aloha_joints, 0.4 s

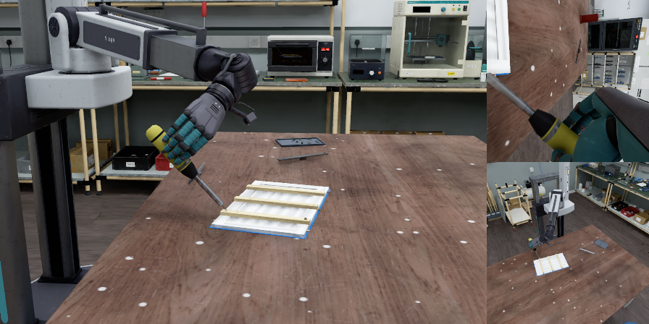R joints 38 81 144 -56 -83 34, 423 -503 897, -72 -10 -69, 16 -99 -3, 28, tips 16 27 121, 21 71 123, 3 70 123, -12 69 119, -28 67 108. Torso joints 645. Base. Camera 651 -1545 1165, -9 96 -26, 100 9 0
[0.656, 1.419, 0.144, -0.973, -1.454, 0.595, 0.30, 0.016, 0.027, 0.121, 0.021, 0.071, 0.123, 0.003, 0.070, 0.123, -0.012, 0.069, 0.119, -0.028, 0.067, 0.108, 0.645, 0.000, 0.000, 0.000]

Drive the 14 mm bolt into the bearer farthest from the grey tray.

[0.658, 1.416, 0.146, -0.973, -1.451, 0.596, 0.14, 0.013, 0.049, 0.113, 0.021, 0.064, 0.122, 0.004, 0.056, 0.119, -0.013, 0.067, 0.119, -0.028, 0.067, 0.108, 0.645, 0.000, 0.000, 0.000]
